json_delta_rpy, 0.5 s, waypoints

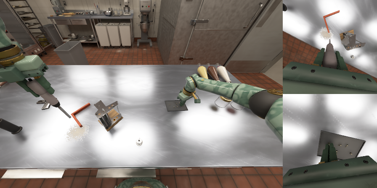R 585 -296 24, 0 0 -100, -50 87 1, 2. L 408 358 330, -2 -1 -100, 31 -95 1, 34. Base. Head 0 46. Camera 163 0 574, 69 0 -72, 0 -100 0

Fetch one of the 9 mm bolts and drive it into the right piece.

{"right": {"position": {"x": -9.9, "y": 25.1, "z": 44.5}, "rotation": {"roll": 3.0, "pitch": -1.3, "yaw": 14.7}, "grip": 0.00}, "left": {"position": {"x": 21.2, "y": -29.4, "z": 17.6}, "rotation": {"roll": -5.5, "pitch": 2.9, "yaw": -5.5}, "grip": 0.22}, "head": {"pan": -0.1, "tilt": 0.0}}
